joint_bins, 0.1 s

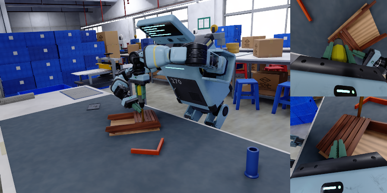R joints 96 51 -85 112 -57 42 -67, 423 -64 72, -15 86 -49, 99 17 0, 4. L joints 139 23 -98 96 107 -88 78, 499 70 208, 0 0 -100, 10 -99 0, 33. Torso joints 350. Base. Camera 1129 1002 513, -56 -79 -27, -80 59 -8

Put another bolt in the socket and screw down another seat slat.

128 128 128 128 128 128 128 16 129 128 129 128 129 127 128 1 128 128 128 128
